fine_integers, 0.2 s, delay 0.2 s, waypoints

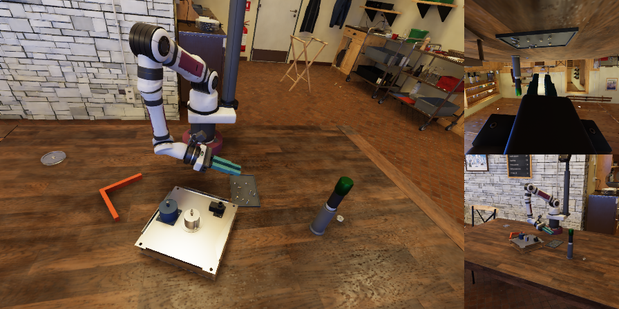R 257 92 849, 19 93 -31, -96 23 13, 12. Camera 755 -66 1329, -75 20 -62, 17 98 11
25701,9187,84941,-11761,16429,10034,1197

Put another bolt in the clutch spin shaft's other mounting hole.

22887,9502,78787,-11888,16684,8024,1197
